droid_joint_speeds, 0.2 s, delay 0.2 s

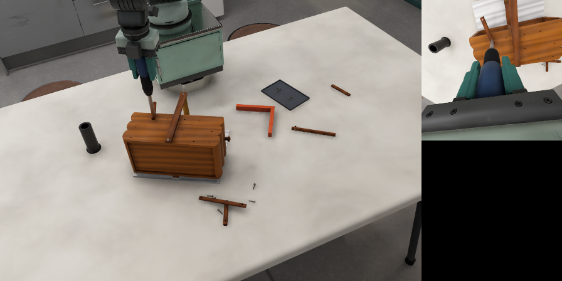R joints 13 16 -14 115 1 52 6, 352 -204 317, -7 -2 -100, 55 84 -5, 34. Camera 1240 -337 920, -67 22 -70, 39 92 -8

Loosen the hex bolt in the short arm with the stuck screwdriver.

[0.00, 0.00, 0.00, 0.00, 0.00, 0.00, 0.00, 1.00]
